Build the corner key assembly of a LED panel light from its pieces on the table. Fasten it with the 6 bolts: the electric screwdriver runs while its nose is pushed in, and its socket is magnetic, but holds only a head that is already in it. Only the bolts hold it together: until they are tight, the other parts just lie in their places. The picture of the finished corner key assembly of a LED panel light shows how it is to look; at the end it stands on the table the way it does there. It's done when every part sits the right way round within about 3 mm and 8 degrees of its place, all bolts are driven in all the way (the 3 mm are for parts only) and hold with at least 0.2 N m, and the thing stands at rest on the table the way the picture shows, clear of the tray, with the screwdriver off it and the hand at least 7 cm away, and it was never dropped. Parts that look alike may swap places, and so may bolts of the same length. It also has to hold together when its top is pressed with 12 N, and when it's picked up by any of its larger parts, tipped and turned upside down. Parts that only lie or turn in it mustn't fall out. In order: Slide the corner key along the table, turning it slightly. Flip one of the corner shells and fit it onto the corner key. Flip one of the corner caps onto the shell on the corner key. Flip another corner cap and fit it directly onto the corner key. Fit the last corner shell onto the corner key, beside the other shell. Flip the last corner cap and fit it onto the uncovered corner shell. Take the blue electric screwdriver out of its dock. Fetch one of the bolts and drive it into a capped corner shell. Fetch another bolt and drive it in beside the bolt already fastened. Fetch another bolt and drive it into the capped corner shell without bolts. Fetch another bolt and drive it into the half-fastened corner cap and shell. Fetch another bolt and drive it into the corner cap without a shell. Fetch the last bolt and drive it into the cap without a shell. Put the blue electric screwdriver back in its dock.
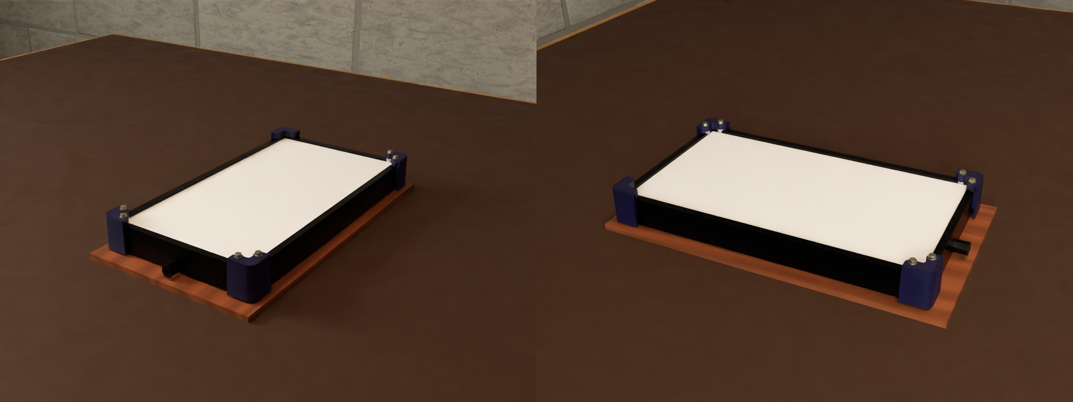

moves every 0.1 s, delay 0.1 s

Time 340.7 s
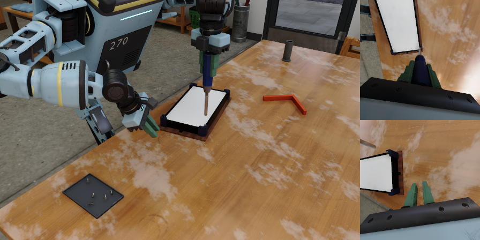C532 R478646453545588519477532408015e379586435 L521605476499600499571500430030e529560552

R476501472503514511500
R476502472503515511500
R477502473502515510500
R477501473501515510500
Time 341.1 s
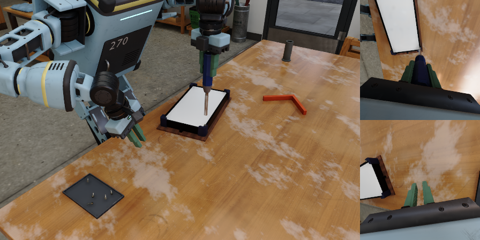C532 R468647441533593514452530418015e374584437 L521605476499600499571500430030e529560552

R477501473501515510500
R477501473501515510500
R478501473500515510500
R478501473499515509500
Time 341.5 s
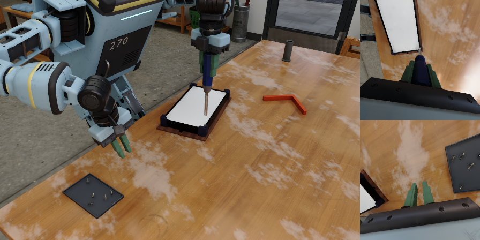C532 R457647429522597510430523432015e371582438 L521605476499600499571500430030e529560552

R477501473499515509500
R476501472499516509500
R477501472498516509500
R479503475498515508500
